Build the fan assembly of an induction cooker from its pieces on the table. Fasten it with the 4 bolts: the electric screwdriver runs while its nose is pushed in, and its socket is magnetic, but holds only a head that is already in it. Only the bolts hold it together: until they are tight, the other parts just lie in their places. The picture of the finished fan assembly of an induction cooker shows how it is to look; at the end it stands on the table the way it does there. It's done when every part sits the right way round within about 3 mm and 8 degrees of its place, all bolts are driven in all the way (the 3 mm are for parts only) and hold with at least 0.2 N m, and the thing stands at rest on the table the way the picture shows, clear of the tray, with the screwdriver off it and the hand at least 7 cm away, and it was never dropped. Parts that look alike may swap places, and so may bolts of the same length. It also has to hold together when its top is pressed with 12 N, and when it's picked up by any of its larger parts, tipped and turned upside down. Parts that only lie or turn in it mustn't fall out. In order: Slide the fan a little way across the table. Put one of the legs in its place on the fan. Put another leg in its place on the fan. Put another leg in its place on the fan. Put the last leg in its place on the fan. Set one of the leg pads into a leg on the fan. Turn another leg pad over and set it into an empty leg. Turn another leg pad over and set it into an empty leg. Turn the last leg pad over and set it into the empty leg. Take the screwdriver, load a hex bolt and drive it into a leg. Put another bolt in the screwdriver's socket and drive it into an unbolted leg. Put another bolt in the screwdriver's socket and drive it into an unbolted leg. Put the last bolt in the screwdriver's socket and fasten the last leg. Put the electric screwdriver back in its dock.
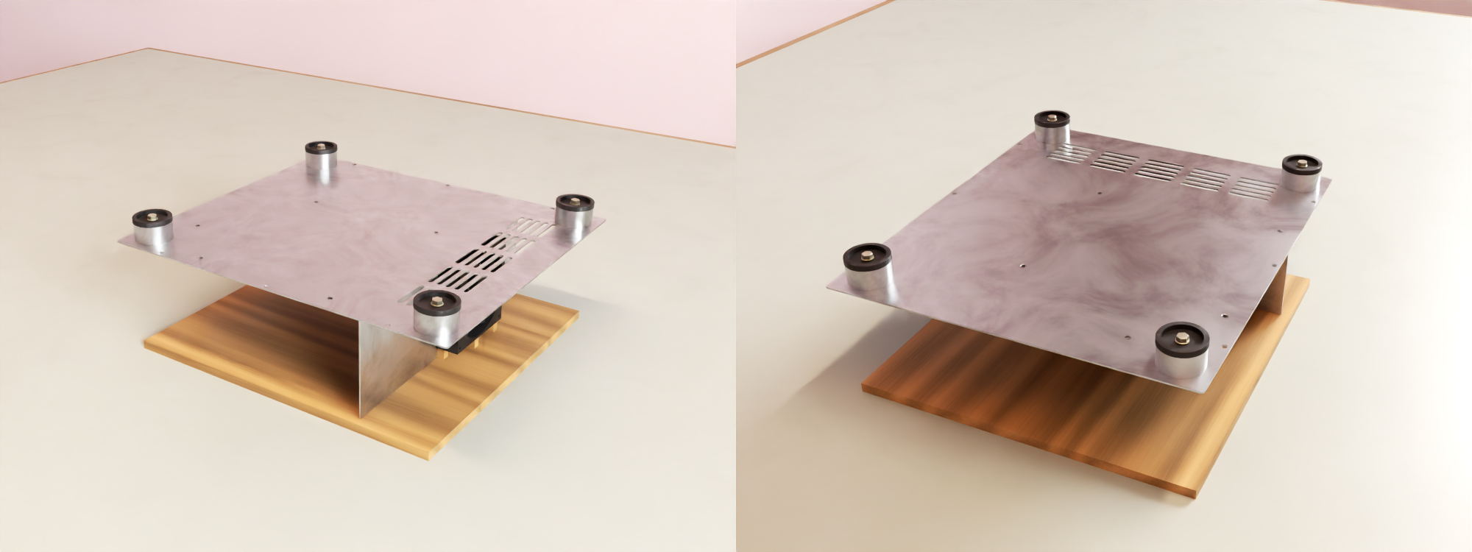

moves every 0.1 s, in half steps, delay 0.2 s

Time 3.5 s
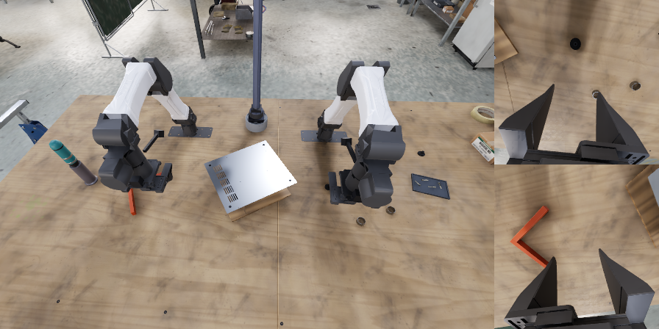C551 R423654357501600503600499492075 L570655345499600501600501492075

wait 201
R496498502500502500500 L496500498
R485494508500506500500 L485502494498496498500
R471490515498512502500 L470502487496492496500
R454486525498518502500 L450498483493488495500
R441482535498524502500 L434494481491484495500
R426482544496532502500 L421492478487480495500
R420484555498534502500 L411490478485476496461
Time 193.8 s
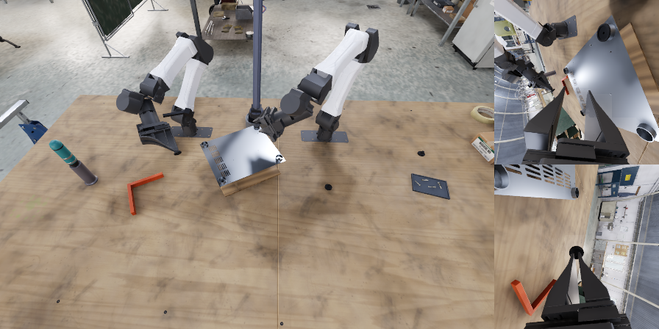C551 R439642377543539419531409472007 L503636402413549508545585471039

R569480508489468477500 L512482462520484532500
R570478510491466477500 L514484460520486532500
R570474512494464479500 L514482462517490530500
R570470514496464480500 L516482462517492530500
R566468511494464483500 L520484466517494528500
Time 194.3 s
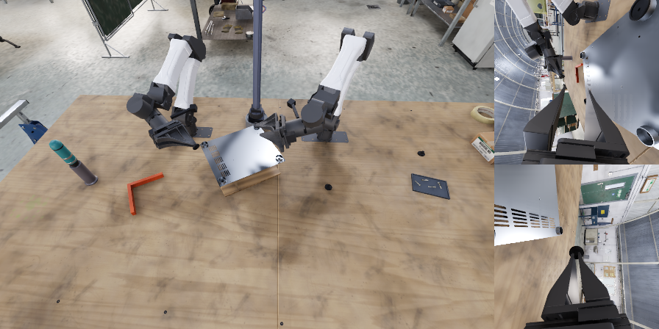C551 R456636378569522431519403488007 L505632393403524501524597490039

R563468509494462483500 L525488469515496525500
R563470505494462485500 L521490474512498521500
R563470505496462486500 L514492478510500517500
R565472503494462487500 L498492484508502515500
R567478505497462488500 L483492492503502512500
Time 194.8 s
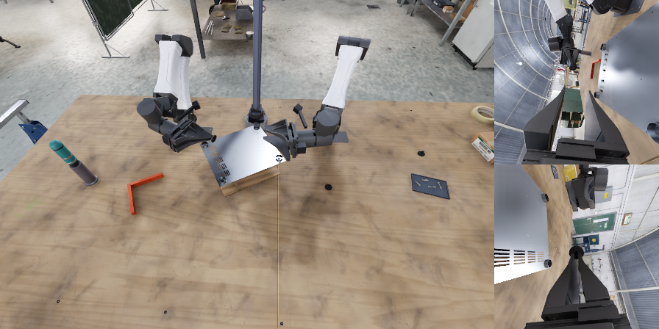C551 R471630380588509454508400495007 L509628385400504499504600500039

R567488505499466490500 L477496496503502508500
R563492505499468490500 L478498500
R563498503499472492500 L482500500
R563500503499478494500 L486496500
R557500502500484496500 L490494499
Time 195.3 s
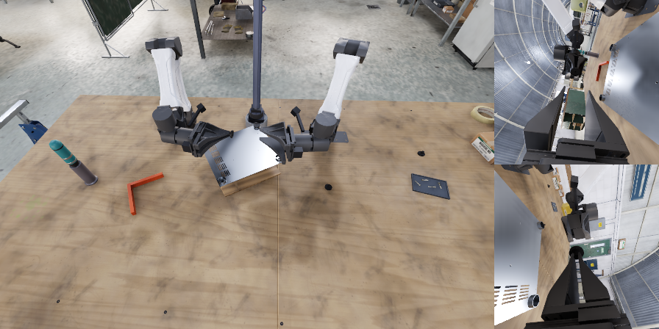C551 R486628380598501479500400497007 L506627384400498500498600502039

R546500499500488496500
R534500498500492498500
R526498499
R520494498
R518496496 L498498498
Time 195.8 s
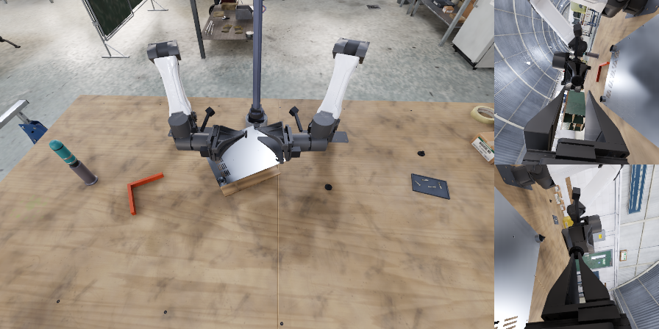C551 R496628381599499488499400497007 L505627384400498500498600502039

hold
hold
R504498498
hold
hold
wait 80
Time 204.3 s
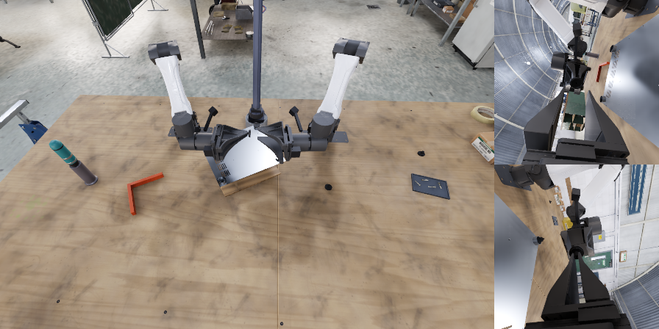C551 R498628381599499489498400497007 L505627384400498500498600502039

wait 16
L494498499
L486498500
L480496498498500502500
L474496499
L474496497
L478496498
L484496498
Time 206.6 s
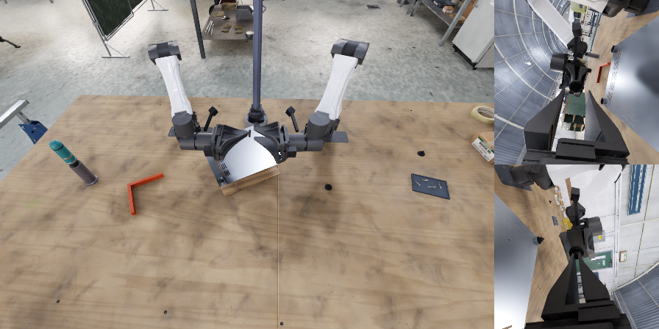C551 R498628381599499489498400497007 L501627385400498501498600502039

L486496498
hold
hold
L496498498
L496498498498500500485
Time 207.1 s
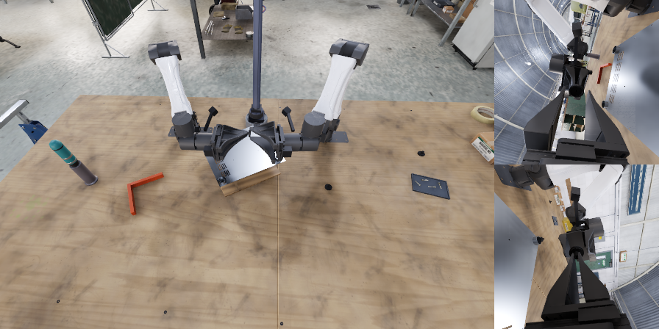C551 R498628381599499489498400497007 L498627385400497501497600502039

hold
L496498496
L496498496500500500496
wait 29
R504498498500500498515
R502498498
R500500498500500500500 L498500498
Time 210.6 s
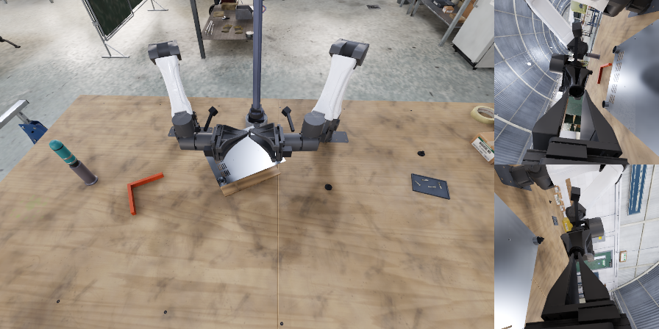C551 R498628381599499489498400497010 L498626385400497501497600501026

R500500500 L500500498
hold
R492498501 L508500499
R480496502498500500500 L522502498500500498500
R462496504496502500500 L528502495498496496500
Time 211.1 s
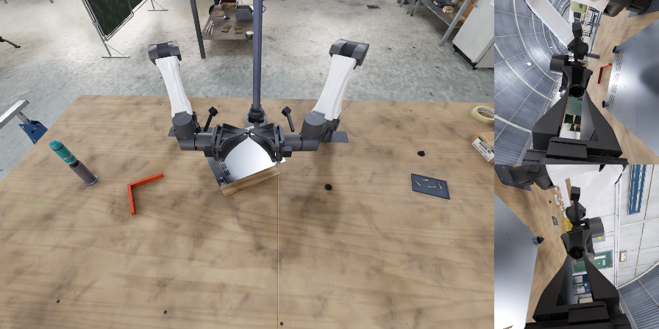C551 R498628381599499489498400497022 L499626384400497500497600501026

R446498504496504502500 L527500489495490492500
R438500503494508505500 L521504488493486487500
R436500503491512507500 L518510484492484479500
R438502501487518507500 L512512485489484475500
R443506498485524512500 L507510489485486471500
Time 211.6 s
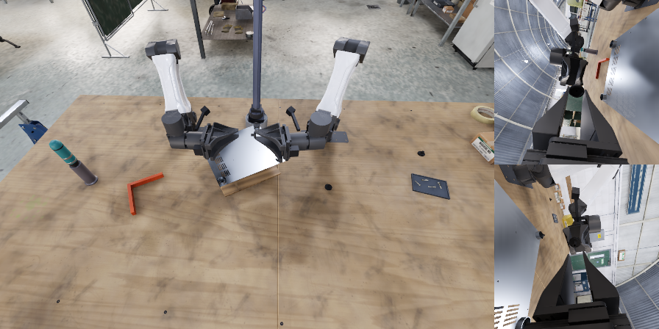C551 R487627381599500485500400501022 L504628382400505494505600499026

R449508494483526514500 L505510491484490468500
R453504489480528516500 L507512491484492466500
R456506487480528518500 L507514493486496463500
R457508489480526522500 L512518497486498461500
R457508491483524524500 L512516501486502463500
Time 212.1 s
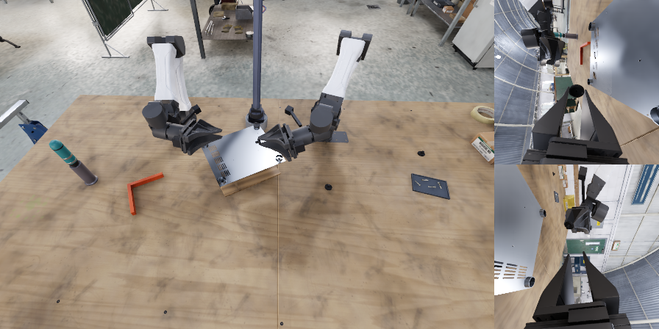C551 R474628379593506465512402515022 L506633380406530484531595491026

R455504491483524526500 L514512502488504463500
R457502493481524528500 L515510504488508463500
R457504493483522532500 L515510506488510463500
R457506495486518534500 L517516506490512463500
R453506495488516534500 L517516506490514463500
